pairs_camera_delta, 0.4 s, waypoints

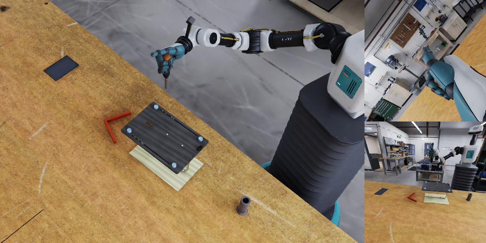R -53 -177 1577, 4 83 -56, -100 0 -8, 0, tips 57 99 78, 22 34 70, 5 32 69, -12 33 70, -28 40 73. Base. Camera 1703, 5 -58 -81

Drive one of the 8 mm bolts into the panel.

position x=-6 y=+51 z=+72 rotation rx=+0.2 ry=+0.0 rz=+0.1 thumb thumb_x=-1 thumb_y=+1 thumb_z=+0 index index_x=+0 index_y=+2 index_z=-4 middle middle_x=+0 middle_y=+3 middle_z=-4 ring ring_x=+0 ring_y=+1 ring_z=-3 little little_x=+0 little_y=+0 little_z=-1 | base forward=+0 left=+0 turn_left=+0.0
